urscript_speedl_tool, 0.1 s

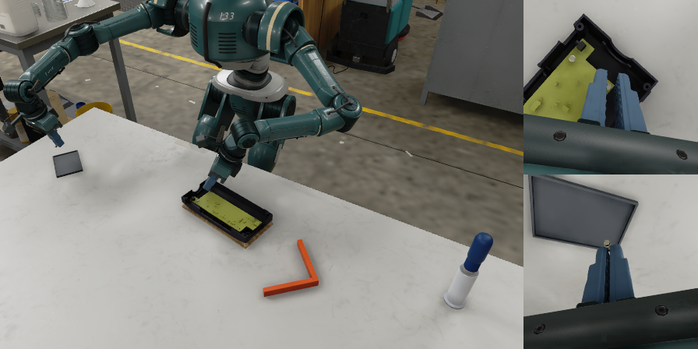R -636 784 1098, 14 97 21, -83 0 56, 2. L -148 792 907, -50 86 7, 18 3 98, 10. Base. Camera 854, 0 64 77, 100 0 0

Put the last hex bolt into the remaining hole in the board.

speedl(in_tool([0.000, 0.000, 0.000, 0.00, 0.00, 0.00]), a=5) # right
rq_move(255) # right
speedl(in_tool([0.027, 0.002, -0.044, 0.00, 0.00, 0.00]), a=5) # left
rq_move(232) # left
set_base([0.000, 0.000, 0.00])
